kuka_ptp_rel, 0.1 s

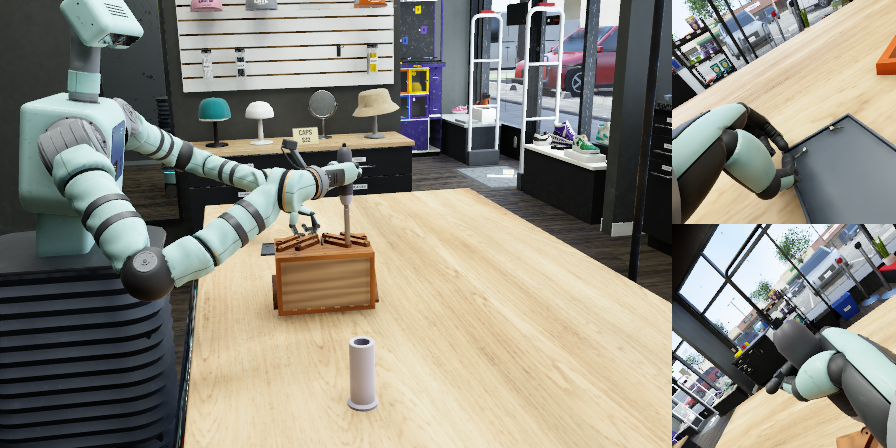R joints 32 47 -9 106 80 -29 82, 598 -188 299, 28 96 3, 96 -28 -1, 0, tips 11 47 97, 18 25 96, 5 35 64. L joints 39 60 -46 98 55 -39 62, 556 229 18, 8 -36 -93, -99 9 -12, 0, tips 14 -30 91, 15 -49 92, 5 -36 62. Torso joints 209. Base. Camera 354 -1507 543, 16 95 -27, 99 -17 -3

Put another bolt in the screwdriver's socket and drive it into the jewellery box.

R: PTP_REL {A1 0.39, A2 1.07, A3 -1.16, A4 0.02, A5 -0.81, A6 1.29, A7 1.02}
L: PTP_REL {A1 0.00, A2 0.01, A3 -0.02, A4 -0.04, A5 0.04, A6 0.06, A7 -0.06}
